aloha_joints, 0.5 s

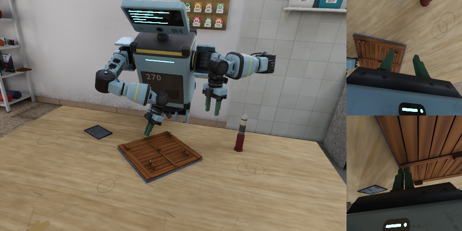R joints 101 0 -108 106 -121 99 -30, 376 3 50, 34 -29 -90, 64 77 0, 5. L joints 136 72 -106 123 -82 90 -170, 401 339 244, 1 0 -100, 65 76 0, 50. Torso joints 430. Base. Camera 1386 384 646, -89 -21 -41, -25 97 4
[2.373, 1.249, -1.851, 2.149, -1.427, 1.569, -2.965, 0.45, 1.755, 0.007, -1.893, 1.844, -2.119, 1.734, -0.523, 0.04, 0.430, 0.000, 0.000, 0.000]

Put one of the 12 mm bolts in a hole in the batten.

[2.373, 1.249, -1.851, 2.149, -1.427, 1.569, -2.965, 0.45, 1.744, 0.004, -1.904, 1.838, -2.131, 1.727, -0.518, 0.00, 0.430, 0.000, 0.000, 0.000]
